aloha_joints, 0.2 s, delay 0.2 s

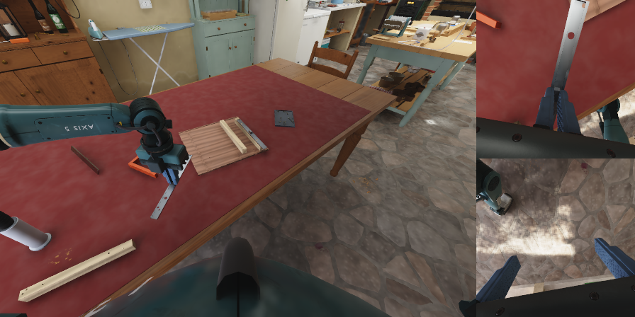R joints 36 127 -78 130 -88 45 -38, 171 -490 91, 2 -2 -100, 70 -72 3, 110. L joints 94 45 -104 106 -91 78 49, 443 187 110, 0 -1 -100, -20 -98 1, 7. Torso joints 354. Base. Head 0 45. Camera 110 0 524, 71 0 -71, 0 -100 0
[1.634, 0.788, -1.815, 1.849, -1.581, 1.357, 0.856, 0.06, 0.623, 2.213, -1.356, 2.273, -1.530, 0.777, -0.655, 1.00, 0.354, 0.000, 0.000, 0.000, 0.000, 0.784]

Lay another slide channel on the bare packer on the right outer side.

[1.634, 0.787, -1.815, 1.847, -1.580, 1.357, 0.855, 0.00, 0.624, 2.213, -1.357, 2.272, -1.527, 0.776, -0.658, 1.00, 0.354, 0.056, -0.066, 0.138, 0.003, 0.784]
